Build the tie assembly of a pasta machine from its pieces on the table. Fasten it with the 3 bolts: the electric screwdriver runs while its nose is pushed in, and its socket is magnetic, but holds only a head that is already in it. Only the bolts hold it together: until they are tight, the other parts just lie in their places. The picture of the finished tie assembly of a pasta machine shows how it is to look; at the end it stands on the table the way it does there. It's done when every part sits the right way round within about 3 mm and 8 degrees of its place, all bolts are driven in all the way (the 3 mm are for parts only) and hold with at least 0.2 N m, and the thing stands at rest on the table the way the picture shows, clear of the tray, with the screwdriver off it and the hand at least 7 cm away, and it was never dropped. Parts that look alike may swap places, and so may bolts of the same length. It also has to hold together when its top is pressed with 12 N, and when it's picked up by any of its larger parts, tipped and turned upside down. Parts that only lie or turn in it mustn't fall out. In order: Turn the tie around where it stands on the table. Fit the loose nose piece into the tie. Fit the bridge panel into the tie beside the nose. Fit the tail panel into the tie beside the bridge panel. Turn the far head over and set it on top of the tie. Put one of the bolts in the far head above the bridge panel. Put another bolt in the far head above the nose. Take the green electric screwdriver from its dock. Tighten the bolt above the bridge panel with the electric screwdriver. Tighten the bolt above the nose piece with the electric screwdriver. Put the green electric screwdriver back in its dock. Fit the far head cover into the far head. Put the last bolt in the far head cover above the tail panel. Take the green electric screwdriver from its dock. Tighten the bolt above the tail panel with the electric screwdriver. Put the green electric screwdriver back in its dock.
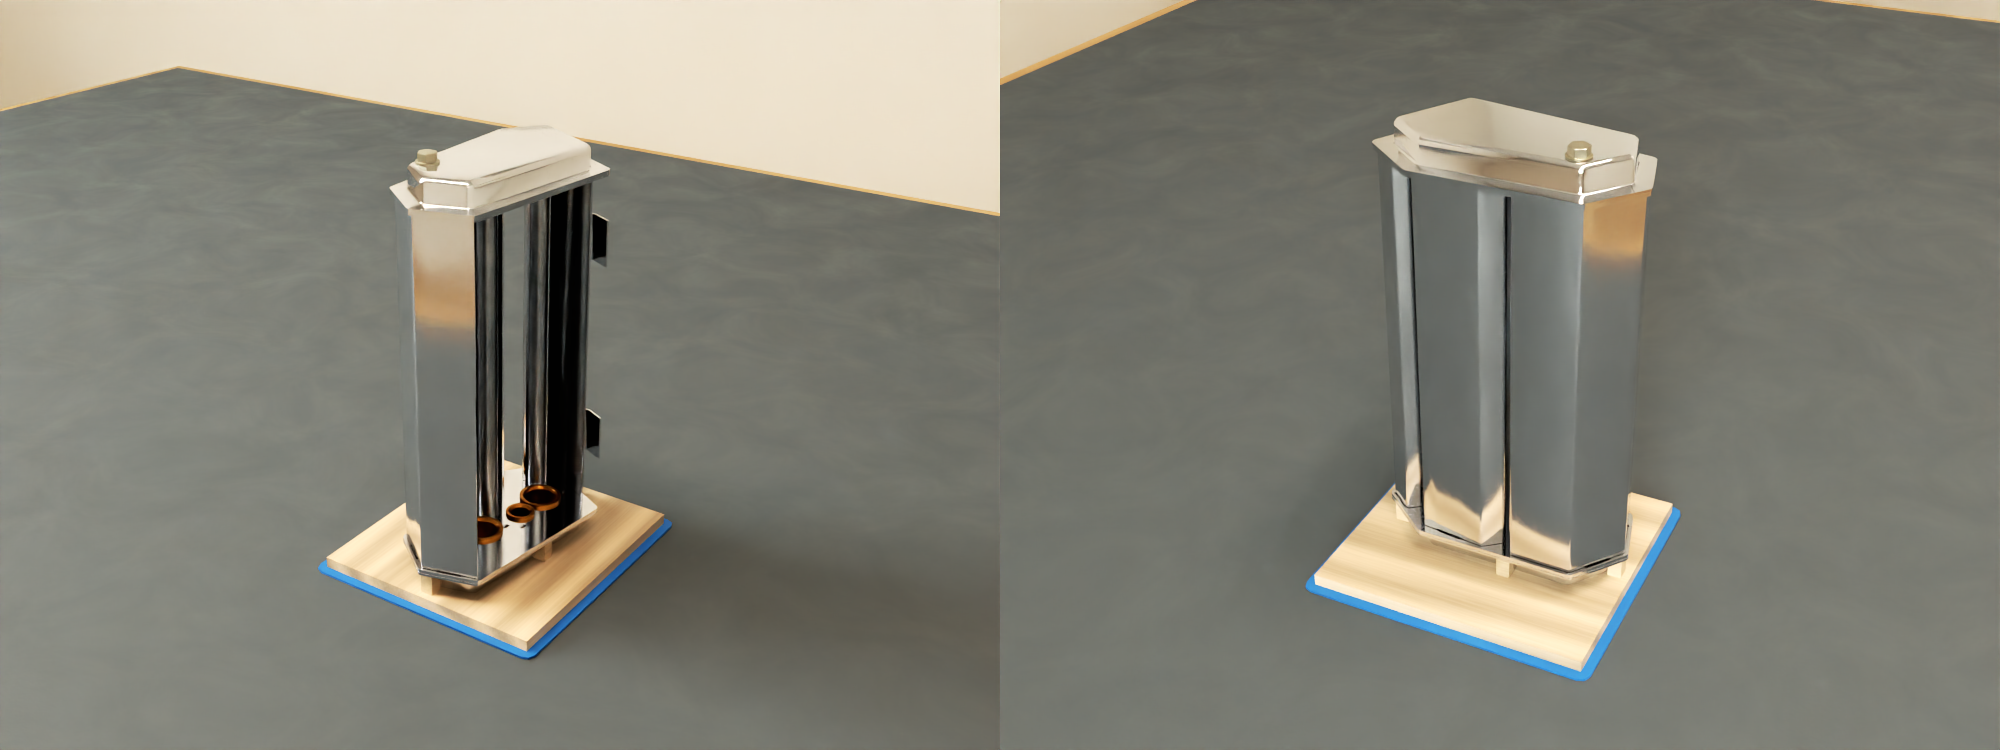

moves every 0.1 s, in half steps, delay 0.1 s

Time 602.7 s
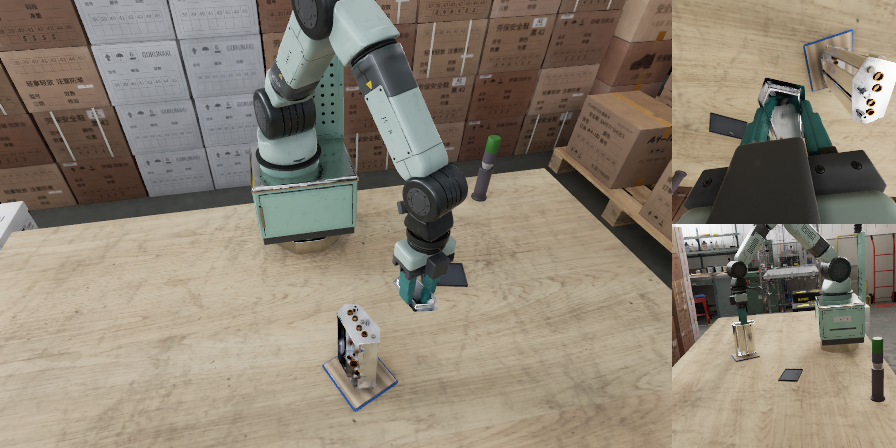C541 R532648373500600500412500452042e495535421

R466484467
R483492485500498500500e483500493
hold
hold
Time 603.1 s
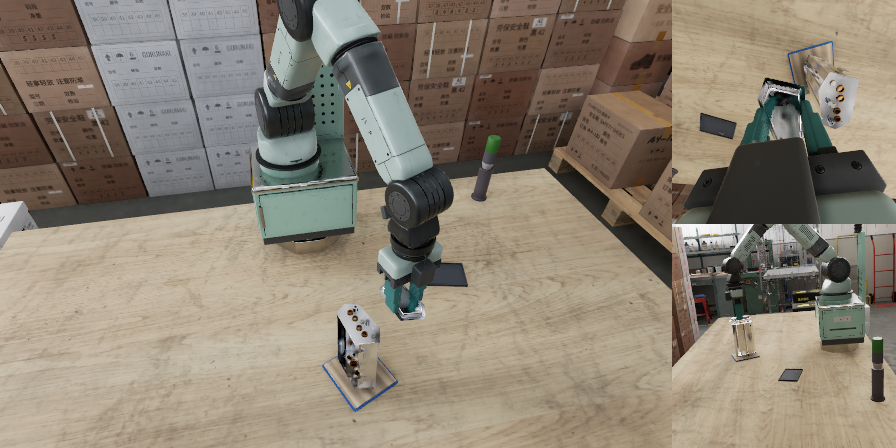C541 R527646369500600500413500450042e491535419

R500500500
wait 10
R498500498
R481504495
R460508489
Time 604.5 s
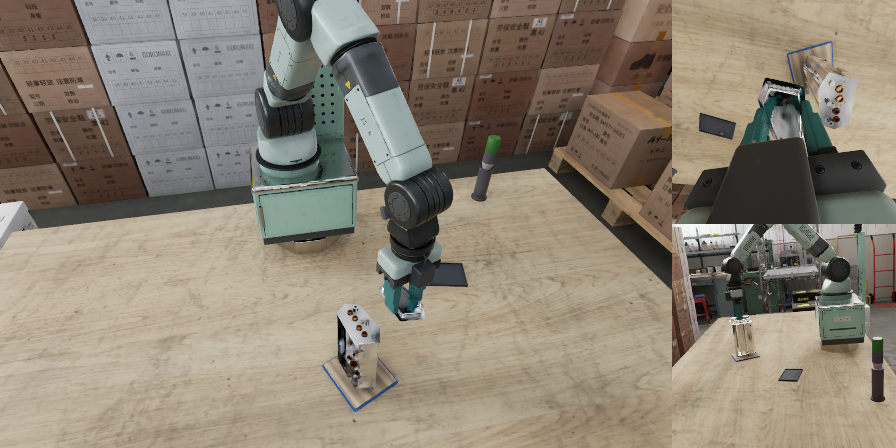C541 R526647368500600500413500450042e490535419

R445506485
R440504484
R449506486
R456508489
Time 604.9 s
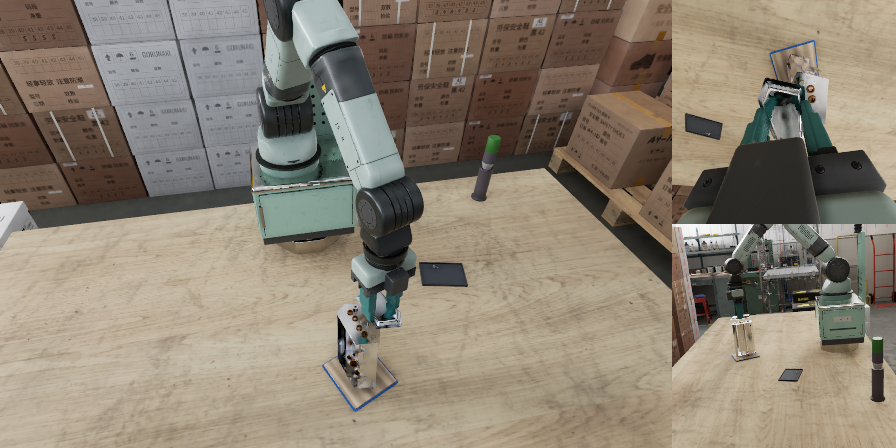C541 R514648365500600500413500450042e484534417

R470510493
R479512495
R485516496
R487516496498500500500
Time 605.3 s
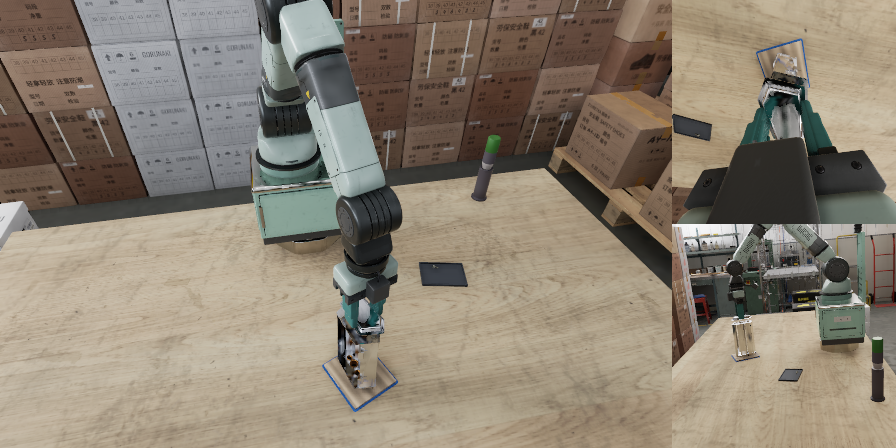C541 R508651364500600500413500450042e482535416

R491510497
hold
hold
hold
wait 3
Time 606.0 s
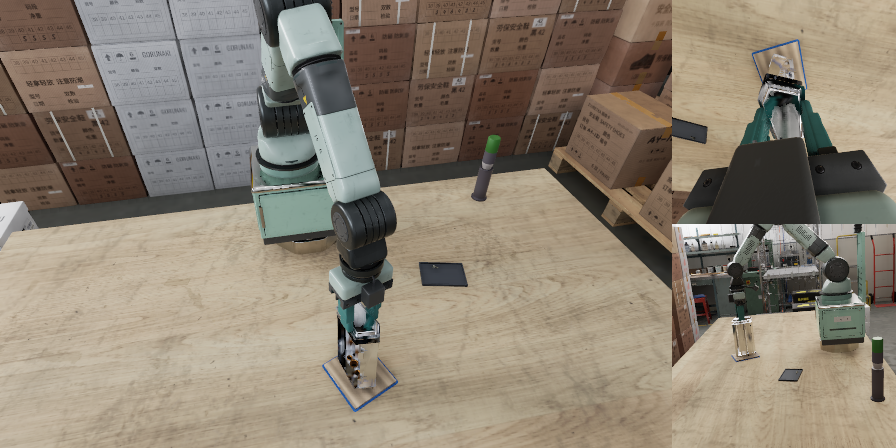C541 R507652363500600500413500450042e482536415

R502500498
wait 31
R500502500
R500504500
R500506500
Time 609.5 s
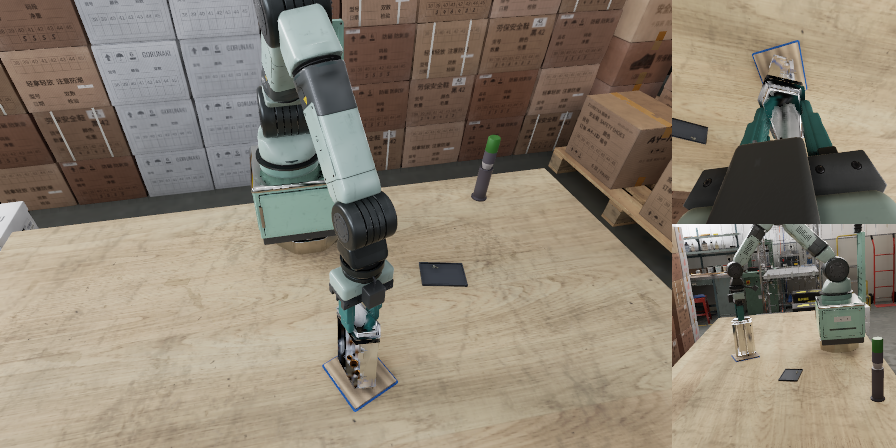C541 R508653363500600500413500450042e482536415

R500506498
hold
R498504500
R498506500
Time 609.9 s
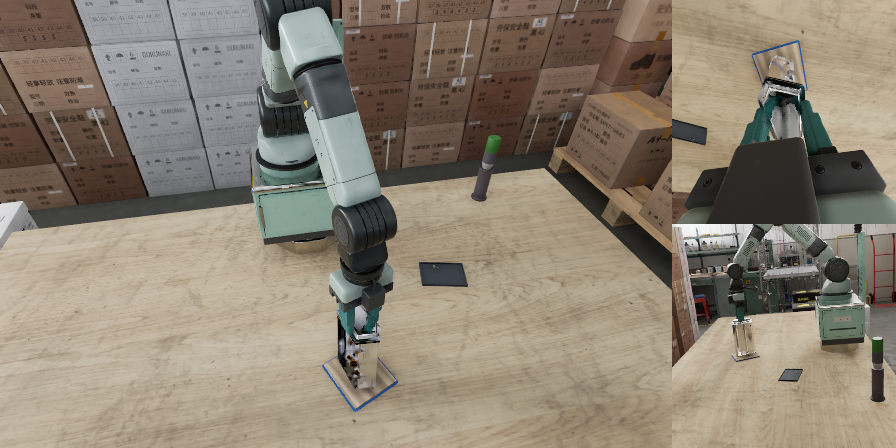C541 R508654363500600500413500450042e482537414

R500506500
R500504500
R500504500
R500506500
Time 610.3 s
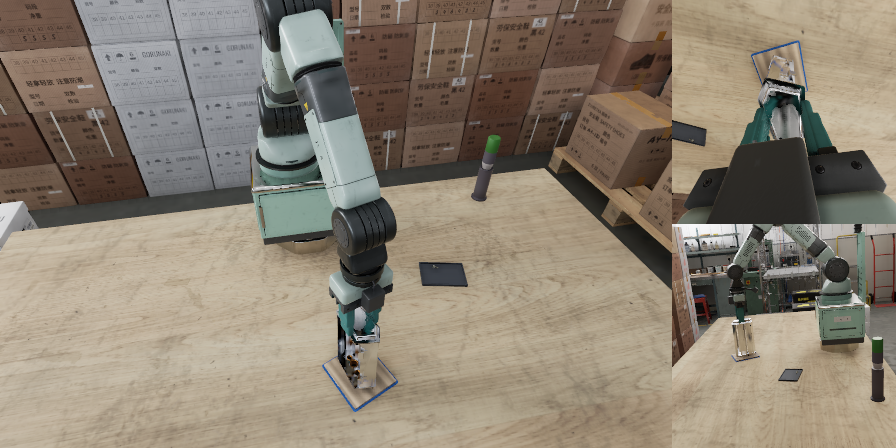C541 R507655363500600500413500450042e483537414

R500506500
R500504500
R500500500
hold
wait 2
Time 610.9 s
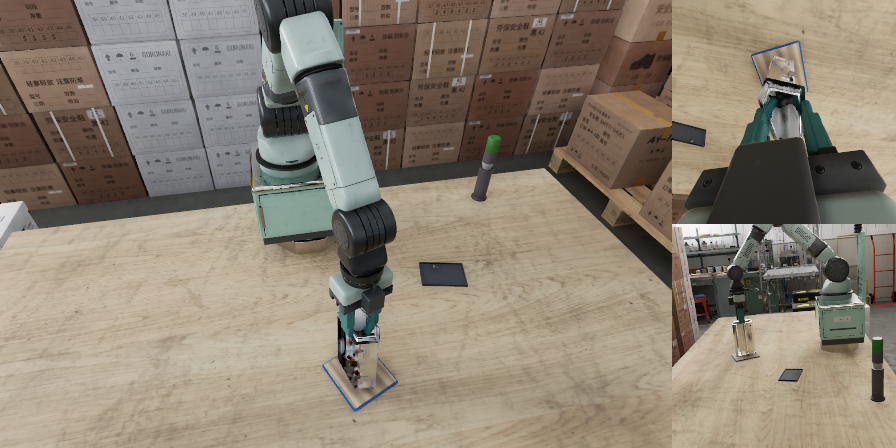C541 R508655363500600499413500450042e483537413

hold
hold
hold
hold
hold
R498500500
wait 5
R500500500500500502515
hold
R500500500500500500500
hold
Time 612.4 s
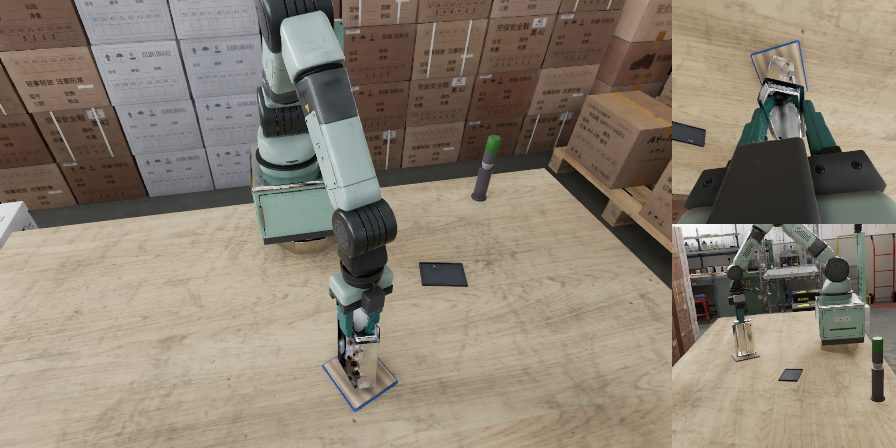C541 R507655363500600500413499450054e483537413

hold
R500490500
R500476500
R500456500
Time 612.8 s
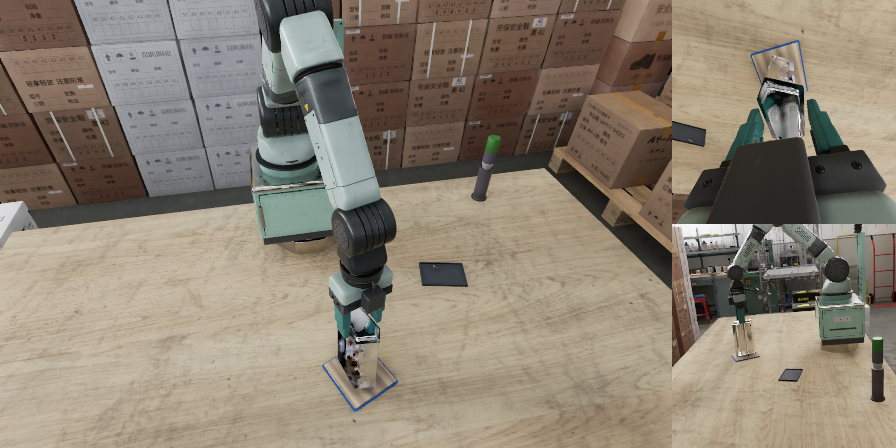C541 R507654363500600499413500450057e482536415

R498442500
R498450498
hold
R500496500
